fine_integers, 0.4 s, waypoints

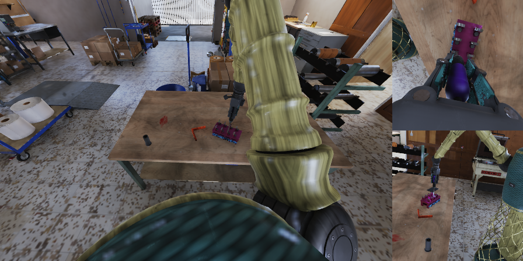R 640 -589 1025, 1 1 -100, 52 -85 0, 29. Base. Head -27 47. Camera 121 -37 1618, 61 -31 -73, -45 -89 0
63959,-58949,102515,-30184,-8446,-190,2926,0,0,0,-4715,8190

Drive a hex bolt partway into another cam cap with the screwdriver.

63951,-58942,102527,-30780,-5816,-204,1457,0,1,-3,-4708,8187
